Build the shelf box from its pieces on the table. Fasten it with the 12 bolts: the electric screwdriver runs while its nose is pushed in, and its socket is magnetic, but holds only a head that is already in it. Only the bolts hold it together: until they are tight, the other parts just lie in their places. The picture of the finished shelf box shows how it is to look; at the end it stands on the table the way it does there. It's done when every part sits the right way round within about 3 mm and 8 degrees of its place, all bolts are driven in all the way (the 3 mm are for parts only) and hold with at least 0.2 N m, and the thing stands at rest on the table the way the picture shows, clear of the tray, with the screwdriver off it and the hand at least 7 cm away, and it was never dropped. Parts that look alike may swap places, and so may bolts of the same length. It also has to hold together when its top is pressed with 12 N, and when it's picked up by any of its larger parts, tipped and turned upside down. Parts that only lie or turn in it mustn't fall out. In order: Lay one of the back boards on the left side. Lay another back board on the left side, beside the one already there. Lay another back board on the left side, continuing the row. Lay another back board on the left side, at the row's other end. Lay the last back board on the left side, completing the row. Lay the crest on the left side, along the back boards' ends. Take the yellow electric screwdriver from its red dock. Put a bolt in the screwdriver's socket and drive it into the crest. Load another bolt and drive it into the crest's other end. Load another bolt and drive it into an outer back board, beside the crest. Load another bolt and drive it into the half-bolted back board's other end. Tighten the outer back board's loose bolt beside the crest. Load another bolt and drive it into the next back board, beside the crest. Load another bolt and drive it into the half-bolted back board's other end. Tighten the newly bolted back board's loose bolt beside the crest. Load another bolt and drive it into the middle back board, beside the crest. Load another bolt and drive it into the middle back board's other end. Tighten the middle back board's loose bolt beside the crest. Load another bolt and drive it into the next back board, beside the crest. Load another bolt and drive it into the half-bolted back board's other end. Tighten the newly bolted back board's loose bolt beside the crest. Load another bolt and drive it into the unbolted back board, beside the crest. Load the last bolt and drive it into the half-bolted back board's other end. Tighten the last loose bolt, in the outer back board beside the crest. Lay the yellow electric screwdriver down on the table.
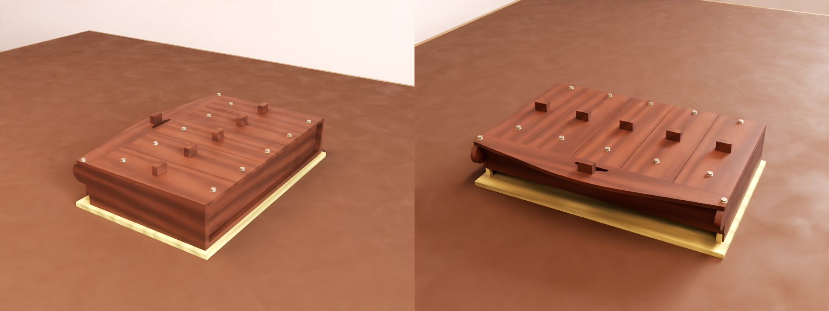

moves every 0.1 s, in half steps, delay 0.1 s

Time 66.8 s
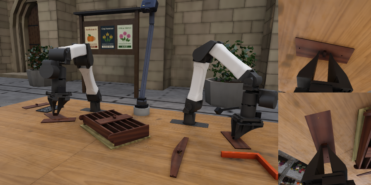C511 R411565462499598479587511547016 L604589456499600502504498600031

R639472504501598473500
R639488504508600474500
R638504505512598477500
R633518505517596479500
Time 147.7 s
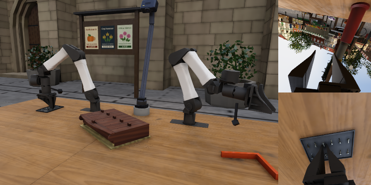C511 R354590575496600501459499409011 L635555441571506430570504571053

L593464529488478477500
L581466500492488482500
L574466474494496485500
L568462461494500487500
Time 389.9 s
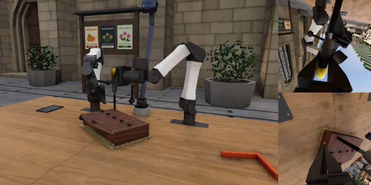C511 R454568524538586467580451465002 L464538517423499564436503423029

L524624509517500444500
L529638511519500439500
L531638511519500439500
hold
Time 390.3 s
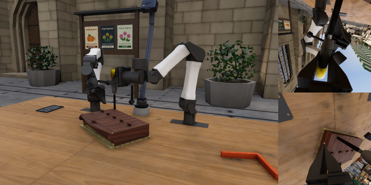C511 R454568524538586467580451465002 L464540517423500564436505423029

hold
L531632511520500441500
hold
hold
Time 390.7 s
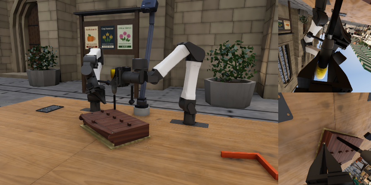C511 R454568524538586467580451465002 L464540517423501564436505423029

hold
hold
hold
hold
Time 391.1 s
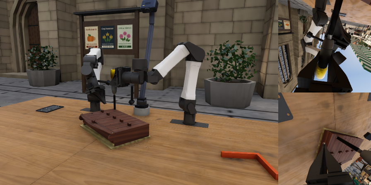C511 R454568524538586467580451465002 L464541517423501564436506423029

hold
hold
L533630512
L533630512518500442500
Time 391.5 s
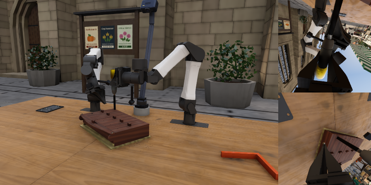C511 R454568524538586467580451465002 L464541517423501564436506423029

hold
L533630510
hold
L533630510
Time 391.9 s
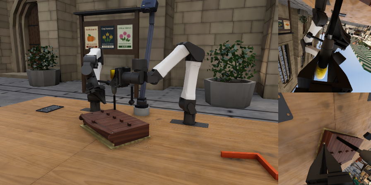C511 R454568524538586467580451465002 L464541517423501564436506423029

L533630512518500442500
hold
L533630512
hold
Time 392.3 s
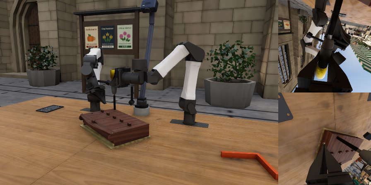C511 R454568524538586467580451465002 L464541517423501564436506423029

hold
L533630512
hold
L533630512517500440500
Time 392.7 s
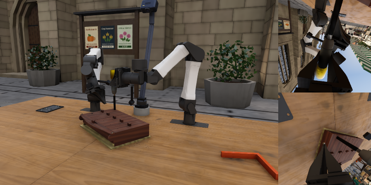C511 R454568524538586467580451465002 L464541517423501564436506423029

hold
L533630510
hold
hold
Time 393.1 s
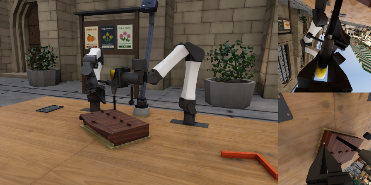C511 R454568524538586467580451465002 L464542517423501564436507423029

L533628510518500442500
hold
hold
hold
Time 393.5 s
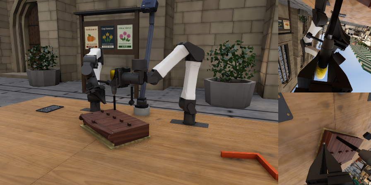C511 R454568524538586467580451465002 L464542517423501564437507423029

hold
hold
hold
hold
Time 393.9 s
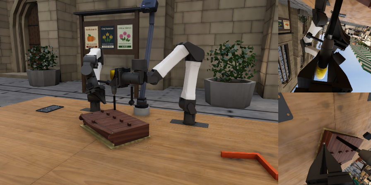C511 R454568524538586467580451465002 L464542517423501564437507423029

hold
hold
hold
hold
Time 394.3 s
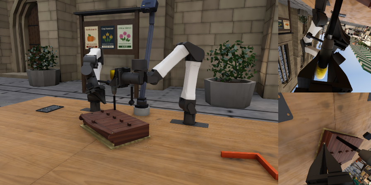C511 R454568524538586467580451465002 L464542517423501564437507423029

hold
hold
hold
hold
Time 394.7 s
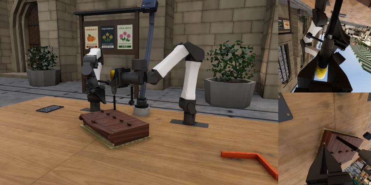C511 R454568524538586467580451465002 L464542517423501564437507423029

hold
hold
hold
hold
